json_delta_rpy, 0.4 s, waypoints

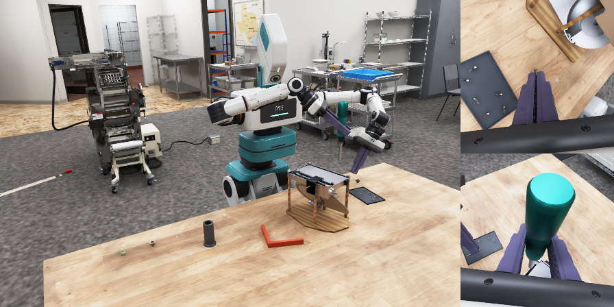R 558 27 365, 55 54 -64, 70 -71 1, 30. L 462 184 130, 5 -58 -81, -43 -75 51, 2. Base. Camera 1533 -942 768, -85 41 -34, 45 89 -5

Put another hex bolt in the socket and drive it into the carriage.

{"right": {"position": {"x": -48.1, "y": 72.2, "z": 12.4}, "rotation": {"roll": 0.0, "pitch": 0.0, "yaw": 0.1}, "grip": 0.00}, "left": {"position": {"x": 9.6, "y": -36.1, "z": 46.9}, "rotation": {"roll": -17.4, "pitch": -30.2, "yaw": -18.1}, "grip": 0.00}, "base": {"forward": -0.2, "left": 0.0, "turn_left": 0.0}}
